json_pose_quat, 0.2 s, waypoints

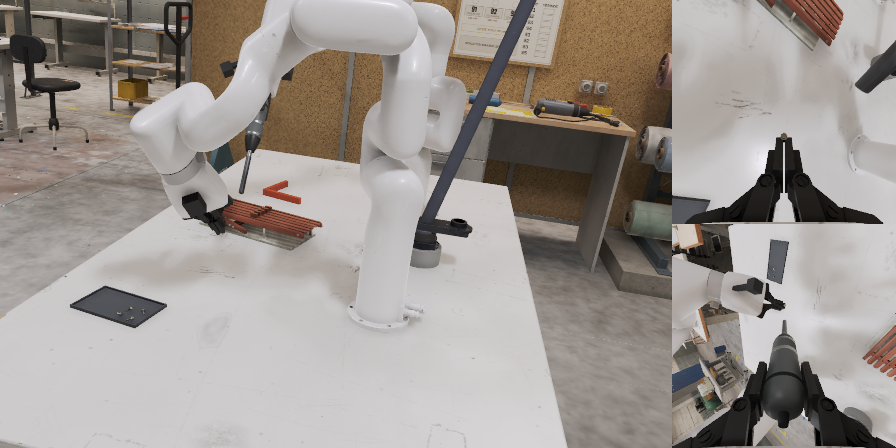R 397 128 354, -6 65 -76, 7 -76 -65, 35. L 408 336 147, -26 -53 -81, -89 -20 42, 2. Camera -16 1429 593, 15 -93 -35, -97 -20 10
{"right": {"position": [0.397, 0.128, 0.354], "rotation": [0.345, -0.937, -0.044, 0.017], "gripper": 0.035}, "left": {"position": [0.408, 0.336, 0.147], "rotation": [0.304, 0.774, -0.552, 0.051], "gripper": 0.002}}

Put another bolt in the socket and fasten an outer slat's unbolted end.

{"right": {"position": [0.397, 0.128, 0.355], "rotation": [0.348, -0.936, -0.044, 0.017], "gripper": 0.020}, "left": {"position": [0.405, 0.330, 0.151], "rotation": [0.324, 0.722, -0.611, 0.027], "gripper": 0.000}}
